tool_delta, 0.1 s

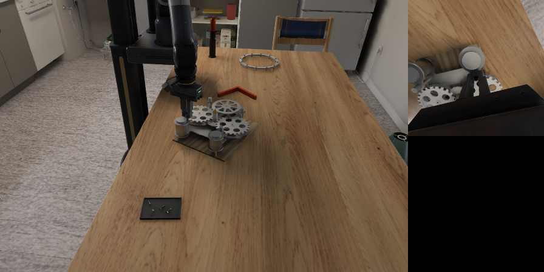R -60 580 973, 0 100 0, -86 0 51, 13. Base. Camera 1439, 0 57 82, 100 -1 0

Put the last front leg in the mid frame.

R499500505500500500487 B500500500
